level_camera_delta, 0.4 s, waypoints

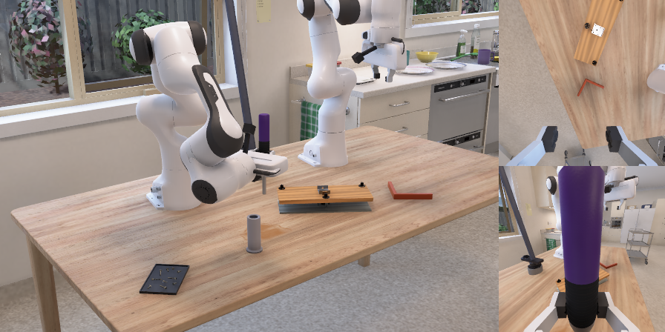R 28 482 1562, 54 -8 84, 84 0 -54, 30. L 413 325 1849, 0 100 1, -36 -1 93, 55. Camera 768, -1 31 95, 100 2 0

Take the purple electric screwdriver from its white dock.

R629495599501524499470 L403495430500500500500
